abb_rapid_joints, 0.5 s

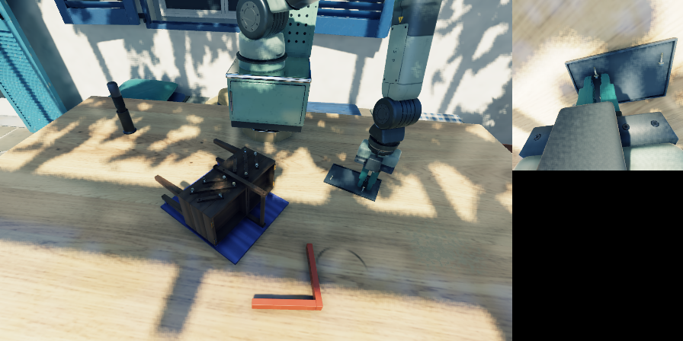R joints -58 57 -10 110 32 16 48, 279 311 20, 0 0 -100, -43 -90 0, 13. Camera 816 61 502, -74 -9 -66, -14 99 1
MoveAbsJ [-58.4,57.3,-9.8,109.5,31.7,15.7,47.9], vmax, fine, tool0;
g_MoveTo 13.2;

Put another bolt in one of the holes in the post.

MoveAbsJ [-58.0,58.0,-9.5,109.2,31.7,15.3,47.7], vmax, fine, tool0;
g_MoveTo 0.2;
